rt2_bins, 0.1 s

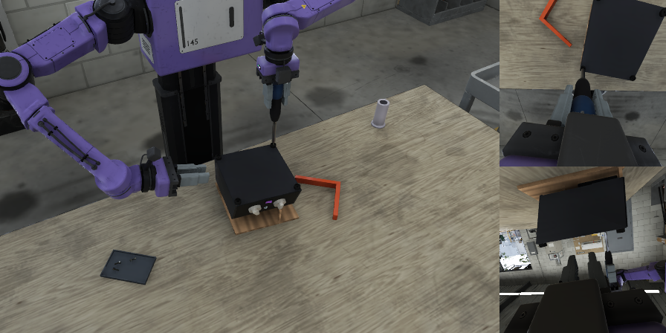R 438 -180 151, 15 96 -22, -99 16 0, 20. L 390 57 268, 0 0 -100, -16 -99 0, 34. Base. Camera 1193 -460 919, -64 35 -68, 48 88 1

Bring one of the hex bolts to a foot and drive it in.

0 128 128 128 128 128 128 200 128 128 128 128 128 128 255 128 128 128
